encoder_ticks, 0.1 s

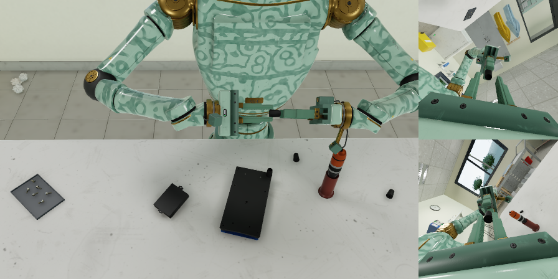R joints 59 47 -61 118 147 -35 -15, 416 -8 1104, 0 100 -1, 71 0 -71, 19. L joints 49 48 -49 117 150 -45 76, 416 39 1103, -2 -100 3, 71 1 71, 34. Torso joints 322. Base. Camera 1143 -168 1772, -69 2 -72, 1 100 1
2714,2586,1357,3385,3725,1648,1874,19,2601,2598,1489,3374,3760,1535,2908,34,322,0,0,2048

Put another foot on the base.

2715,2586,1357,3386,3725,1649,1875,0,2598,2578,1490,3377,3730,1550,2924,34,321,0,0,2048
